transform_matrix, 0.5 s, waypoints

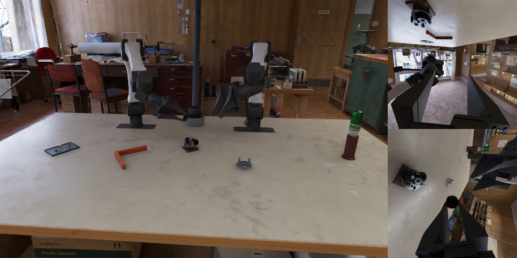R 342 -21 149, 29 86 -42, -12 47 87, 25. L 368 116 170, 39 -87 -29, 92 36 16, 72. Camera 1361 104 476, -94 -8 -35, -8 100 0
right matrix: -0.949 -0.121 0.290 0.342 0.202 0.470 0.859 -0.021 -0.240 0.874 -0.421 0.149; gripper: 0.025
left matrix: 0.035 0.918 0.394 0.368 0.329 0.362 -0.872 0.116 -0.944 0.161 -0.290 0.170; gripper: 0.072

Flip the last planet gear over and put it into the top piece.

right matrix: -0.934 0.279 0.221 0.344 0.356 0.738 0.573 -0.018 -0.003 0.614 -0.789 0.113; gripper: 0.021
left matrix: -0.478 0.752 0.454 0.400 0.386 0.644 -0.660 0.152 -0.789 -0.140 -0.598 0.143
